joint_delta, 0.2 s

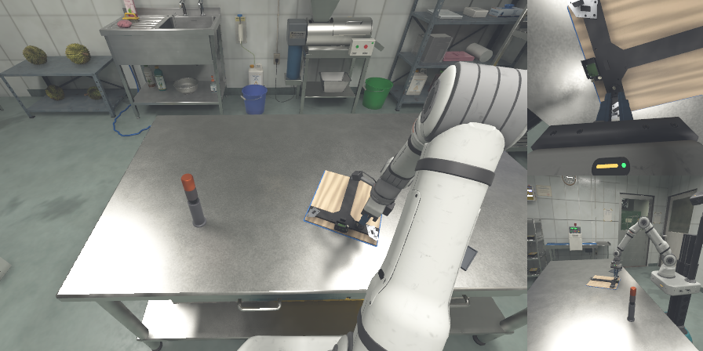R joints 24 34 115 14 31 -92, 513 -173 59, 7 11 -99, 82 -57 -1, 11. Torso joints 455. Base. Head 0 43. Camera 6 151 731, 73 1 -69, 1 -100 0

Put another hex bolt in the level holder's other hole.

R502499471393549617506 B500500500
